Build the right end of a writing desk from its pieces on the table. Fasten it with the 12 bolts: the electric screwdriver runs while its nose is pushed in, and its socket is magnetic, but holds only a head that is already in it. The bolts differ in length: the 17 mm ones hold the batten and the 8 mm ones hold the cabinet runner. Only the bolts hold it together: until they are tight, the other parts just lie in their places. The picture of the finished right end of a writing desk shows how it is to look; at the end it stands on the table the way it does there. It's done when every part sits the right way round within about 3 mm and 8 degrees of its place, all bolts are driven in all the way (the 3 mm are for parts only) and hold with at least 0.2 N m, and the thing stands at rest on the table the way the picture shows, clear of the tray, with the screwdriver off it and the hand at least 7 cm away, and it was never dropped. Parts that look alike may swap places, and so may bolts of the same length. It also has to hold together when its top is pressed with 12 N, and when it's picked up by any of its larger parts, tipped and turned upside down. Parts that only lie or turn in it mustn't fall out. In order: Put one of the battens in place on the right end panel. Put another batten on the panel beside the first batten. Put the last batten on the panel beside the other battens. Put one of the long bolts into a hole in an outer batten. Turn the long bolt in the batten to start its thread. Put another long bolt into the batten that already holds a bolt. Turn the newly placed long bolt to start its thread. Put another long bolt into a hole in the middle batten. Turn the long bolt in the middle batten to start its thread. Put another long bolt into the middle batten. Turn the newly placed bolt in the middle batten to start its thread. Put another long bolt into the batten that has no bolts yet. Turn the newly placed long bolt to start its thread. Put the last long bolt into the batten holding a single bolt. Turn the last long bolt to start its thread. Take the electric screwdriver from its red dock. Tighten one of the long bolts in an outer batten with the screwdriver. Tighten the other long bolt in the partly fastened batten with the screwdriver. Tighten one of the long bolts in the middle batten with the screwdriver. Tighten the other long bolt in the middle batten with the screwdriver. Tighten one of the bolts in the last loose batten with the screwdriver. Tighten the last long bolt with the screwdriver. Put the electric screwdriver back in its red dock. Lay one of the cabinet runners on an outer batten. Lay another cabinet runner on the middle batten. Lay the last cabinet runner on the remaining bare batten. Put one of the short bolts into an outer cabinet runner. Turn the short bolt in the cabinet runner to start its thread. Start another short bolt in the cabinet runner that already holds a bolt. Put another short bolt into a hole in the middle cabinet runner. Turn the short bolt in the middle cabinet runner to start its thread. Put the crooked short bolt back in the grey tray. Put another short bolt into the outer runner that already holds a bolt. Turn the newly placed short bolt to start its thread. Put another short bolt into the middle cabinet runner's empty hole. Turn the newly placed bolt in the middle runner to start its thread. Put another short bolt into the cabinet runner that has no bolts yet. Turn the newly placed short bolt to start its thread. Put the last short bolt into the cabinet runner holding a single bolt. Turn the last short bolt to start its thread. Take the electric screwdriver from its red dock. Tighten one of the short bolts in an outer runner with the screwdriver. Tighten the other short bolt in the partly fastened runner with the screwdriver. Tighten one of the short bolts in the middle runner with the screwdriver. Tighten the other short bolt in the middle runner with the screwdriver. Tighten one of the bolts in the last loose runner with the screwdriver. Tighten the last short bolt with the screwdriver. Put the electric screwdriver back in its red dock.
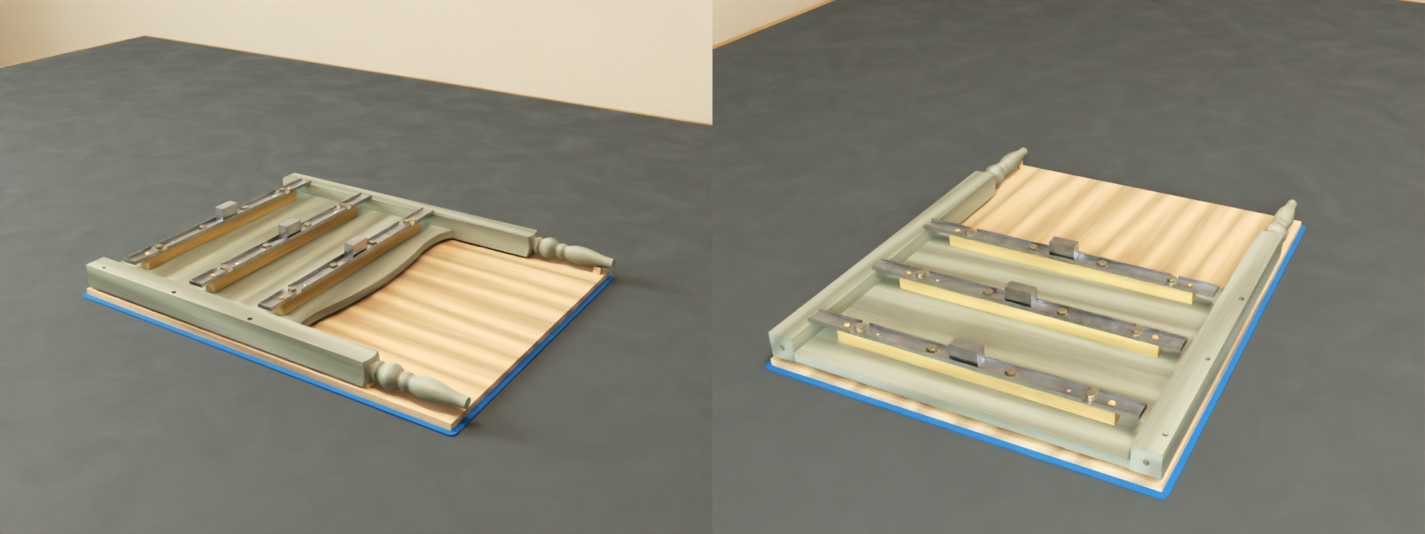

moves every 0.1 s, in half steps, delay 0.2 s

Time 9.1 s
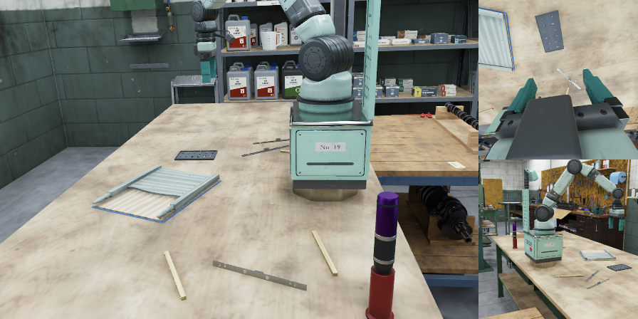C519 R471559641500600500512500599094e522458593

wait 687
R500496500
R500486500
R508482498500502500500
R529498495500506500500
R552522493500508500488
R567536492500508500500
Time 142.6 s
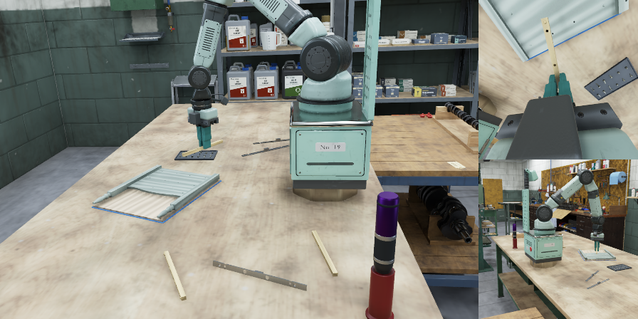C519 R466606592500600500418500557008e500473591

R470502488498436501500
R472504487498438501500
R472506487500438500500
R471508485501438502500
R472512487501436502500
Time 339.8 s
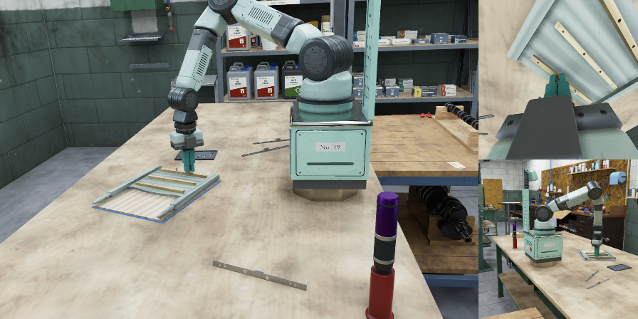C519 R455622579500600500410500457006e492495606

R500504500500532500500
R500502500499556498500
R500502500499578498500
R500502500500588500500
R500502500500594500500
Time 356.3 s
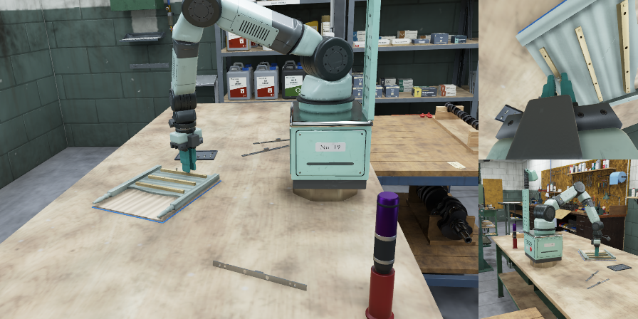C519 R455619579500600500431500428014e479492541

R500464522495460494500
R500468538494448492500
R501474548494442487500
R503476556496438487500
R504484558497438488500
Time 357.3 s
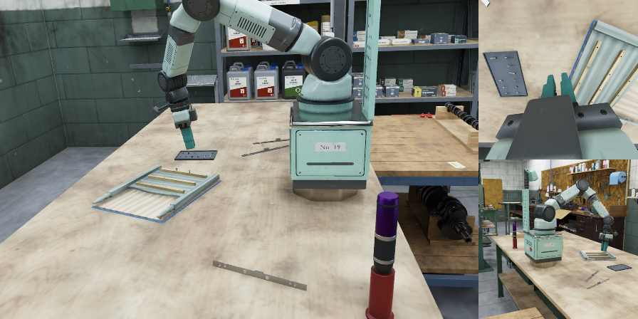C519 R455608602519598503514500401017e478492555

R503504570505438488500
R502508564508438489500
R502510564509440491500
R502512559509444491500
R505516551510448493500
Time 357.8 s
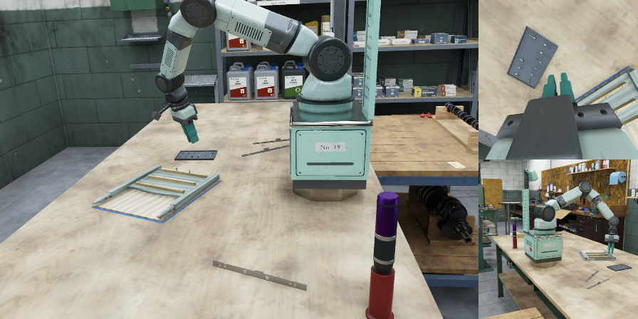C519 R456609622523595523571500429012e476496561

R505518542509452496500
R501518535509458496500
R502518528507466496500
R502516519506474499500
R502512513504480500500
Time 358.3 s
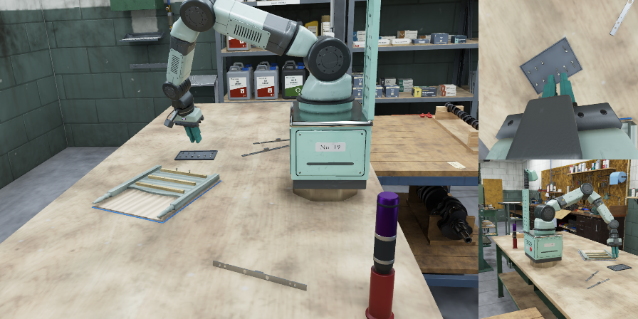C519 R456613632516591537592499462012e475498564

R499512507504484498500
R500510504502488499500
R499508503503490501500
R501506502503494501500
hold
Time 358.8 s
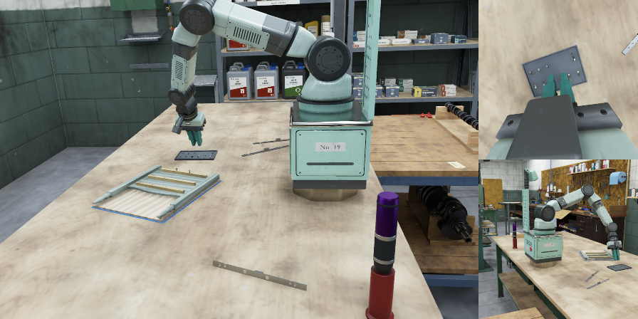C519 R457616635509590543598500478012e475500565

hold
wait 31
R499504498502500499500
R498510496505500497500
R500514496510500497500
R502514495516500497500
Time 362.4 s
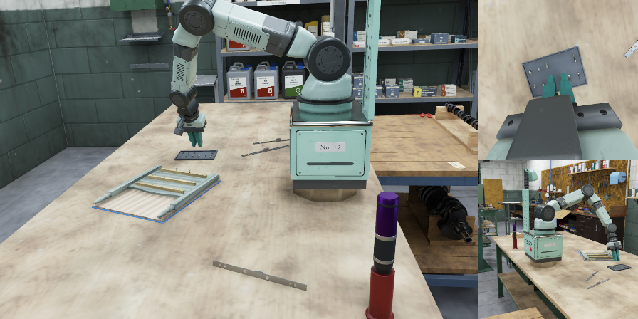C519 R457617635509589544598500479012e474502563

R501512497520500495500
R499510498522500494500
R500508500521498497500
R500508500517498498500
R501506502514500497500
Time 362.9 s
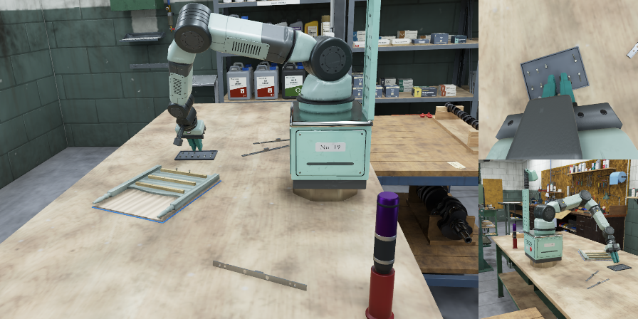C519 R457621634513580558598500479012e470515547

R500504500510500497500
R499506498505500497500
R500510500
R500512500
R500510500
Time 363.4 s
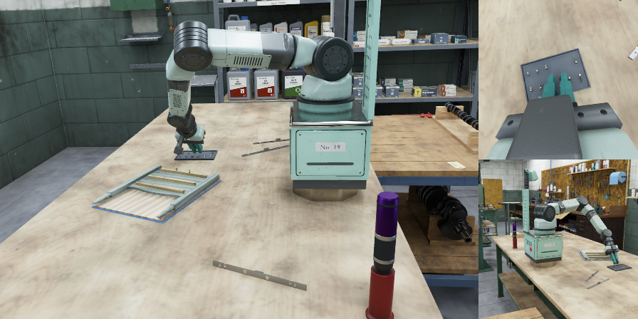C519 R457622634514574565598500480012e470522541

R500506500
hold
hold
hold
hold
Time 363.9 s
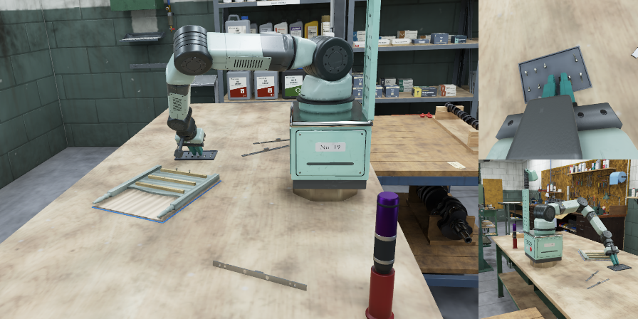C519 R457624634514574565598500480012e470524541

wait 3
R500502500
R500504500
R500504500
R500504500
R500504500
R500506500
R500506500
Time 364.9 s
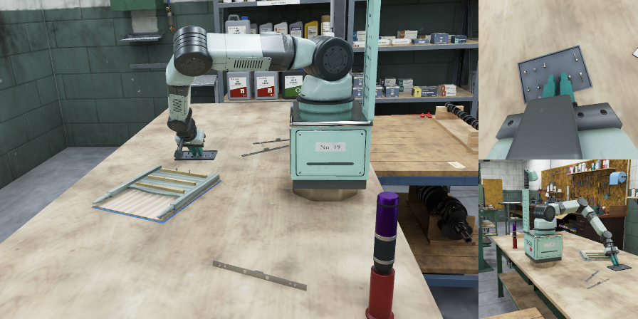C519 R457625634514574565598500480012e470524541

R502504499
R500504500
R500504500
R500504500
R500500500
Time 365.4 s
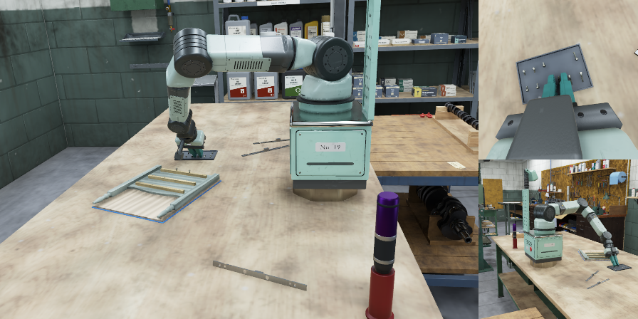C519 R457626634514574565598500480012e470525541

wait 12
R500500500500500500496
hold
R500500500500500500496
R500500500500500500497
hold
hold
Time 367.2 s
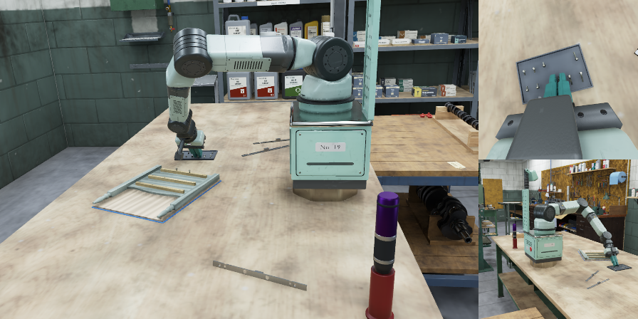C519 R457626634514574565598500480007e470525541

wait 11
R500492500
R500480500
R499468498496490502500
R497462495489478501500
R495460485480464501500
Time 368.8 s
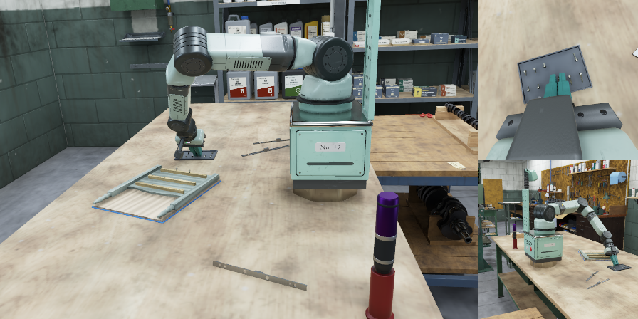C519 R457623634513575565598500481006e470521541

R492462475476452501500
R489466468473446500500
R485472460471444496500
R484476454470442493500
R484480450471442490500
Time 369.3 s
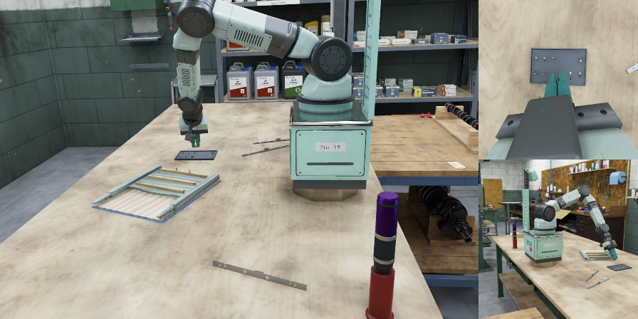C519 R455614628490586550598500520006e478492560

R482484449473442486500
R481488447474442484500
R481490447477444480500
R479490448479444479500
R478492446480442477500
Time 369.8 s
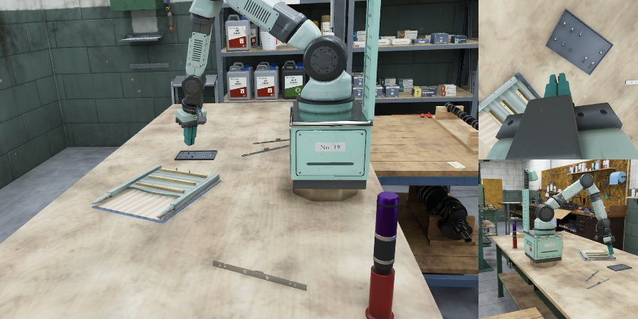C519 R451609614483597519573500568006e492479586

R481496447483442475500
R482500444487442473500
R482500444490444471500
R483500446492444470500
R483502446494442470500e463546489
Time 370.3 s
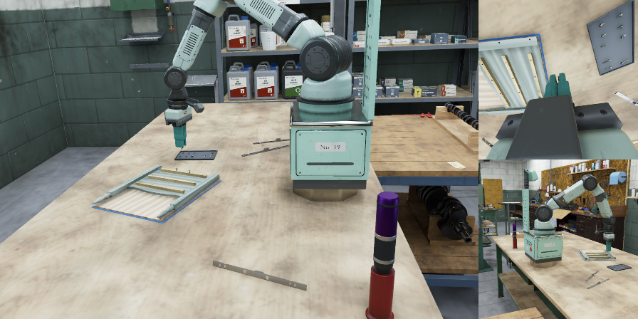C519 R445607599502600500527499596006e493485597

R484506448499442471500
R483508446504442471500
R484510445508442471500
R485512452511444472500
R484516452512444474500
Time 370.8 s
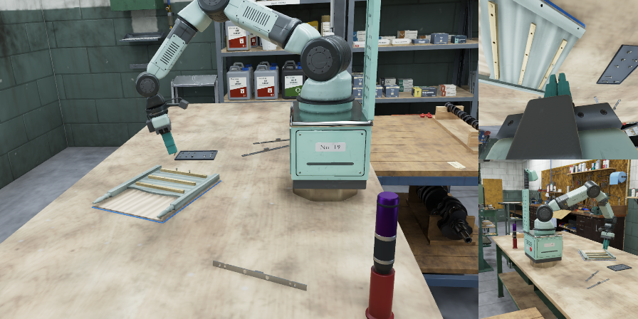C519 R441609583530595511468500595006e481497588

R485518456513448476500
R487518460516450479500
R488518466516454483500
R490520474514460487500e482536449
R491520482513468489500
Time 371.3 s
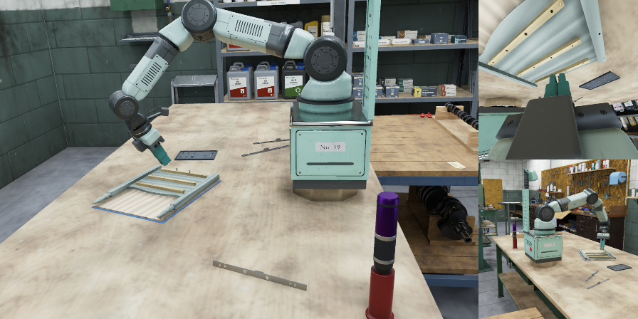C519 R437613572538584540427500568006e472509568

R493518486512474492500
R497514490509478496500
R498512496505484497500
R496510497505488497500
R497508499505492497500
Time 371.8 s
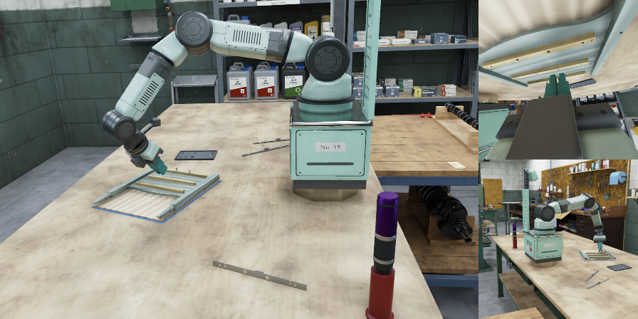C519 R436617568532577555414500551006e470515560

R499506498
R500504500502498499500
R500500500500498500500
hold
hold
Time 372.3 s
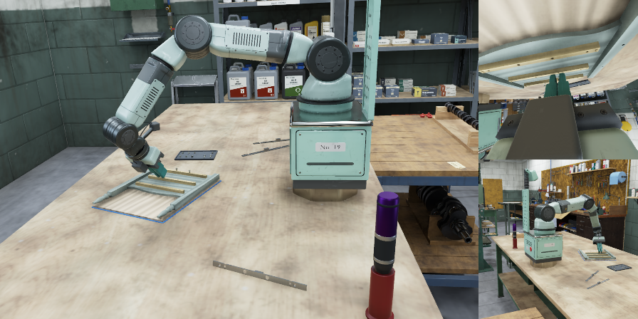C519 R435619568530575559411500546006e470517558

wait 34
R500502500
R501504502502500499500
R502504504
R501502502502500499500
R501502502
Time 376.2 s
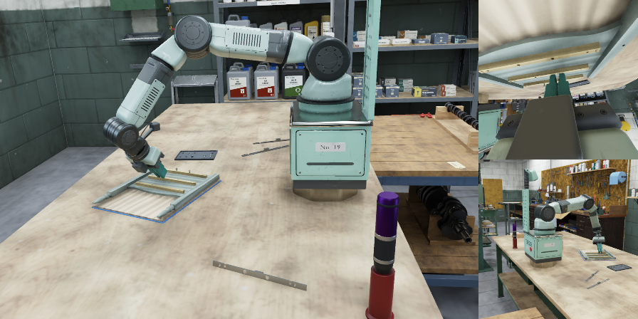C519 R435619568530575559411500546006e469517558

R500504500
hold
hold
hold
hold
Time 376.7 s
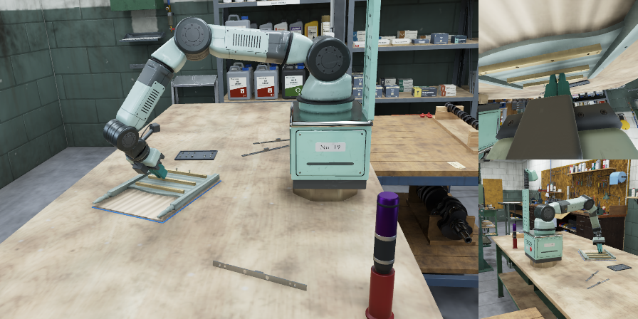C519 R435620569531574560411500546006e469518557

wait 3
R500502500
hold
R500504500
R500504500
R500504500
R500504500
R500504500
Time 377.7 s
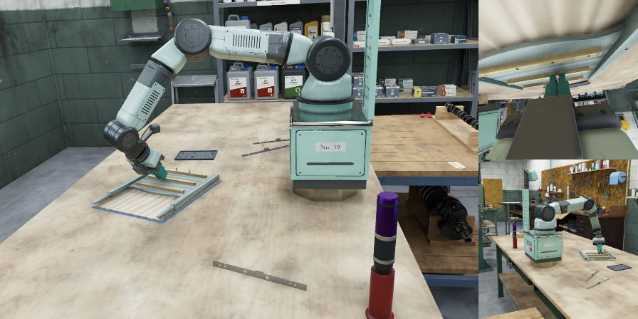C519 R435621569531574560411500546006e469518557

R500504500
R500504500
R500504500
hold
R500502500
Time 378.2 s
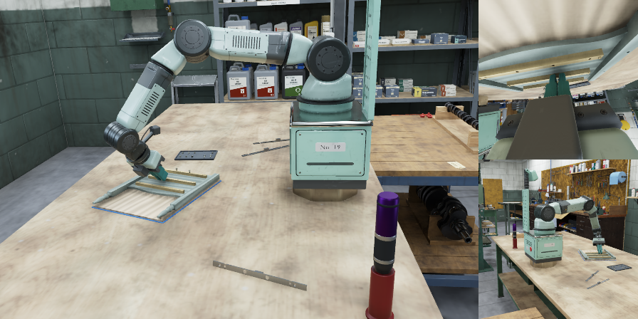C519 R435622569531574560411500546006e469519557

hold
R500500500
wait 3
R500500500502500499510
hold
R500500500500500500500
hold
